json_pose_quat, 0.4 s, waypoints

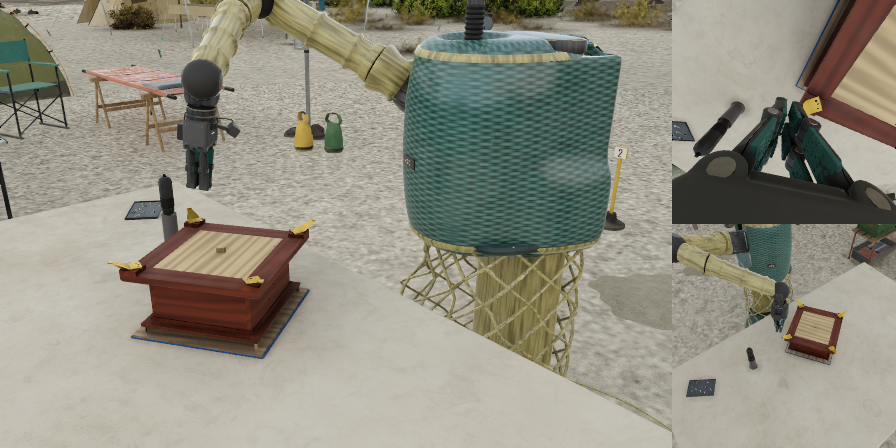R 692 -65 229, 11 -6 -99, 44 90 0, 6. Base. Camera 788 1321 661, -27 -89 -37, -96 30 -1
{"arm": {"position": [0.692, -0.065, 0.229], "rotation": [0.061, 0.224, 0.973, -0.016], "gripper": 0.006}, "base": [0.000, 0.000, 0.000]}

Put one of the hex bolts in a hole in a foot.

{"arm": {"position": [0.676, -0.004, 0.193], "rotation": [0.114, 0.200, 0.973, -0.023], "gripper": 0.000}}
